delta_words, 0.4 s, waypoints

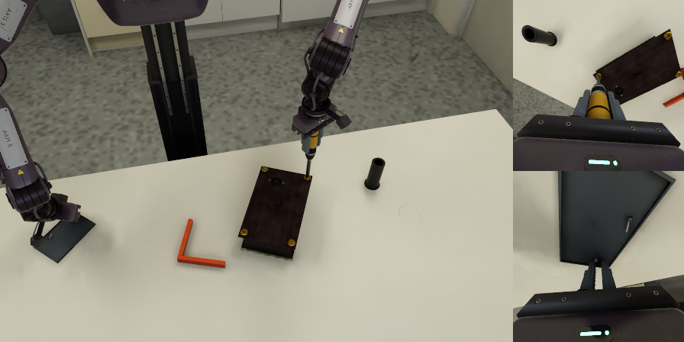R -542 1079 736, 7 88 47, -99 0 15, 11. L 141 875 820, 1 100 1, -78 1 -63, 30. Base. Camera 1100, -1 77 64, 100 1 0

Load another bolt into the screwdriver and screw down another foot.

R down 4 tipaway 0 L down 5 tipaway 0 close 30 B500500500
